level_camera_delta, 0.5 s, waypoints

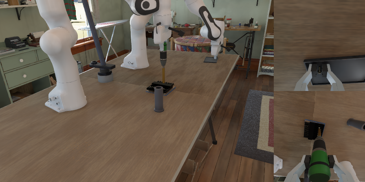R 121 238 1104, 3 100 -1, -37 0 -93, 35. L 607 475 1719, -1 100 0, -48 0 -88, 11. Camera 1251, -2 39 92, 100 6 0

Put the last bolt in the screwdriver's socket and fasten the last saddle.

R500497500500500500490 L500500500500500500489
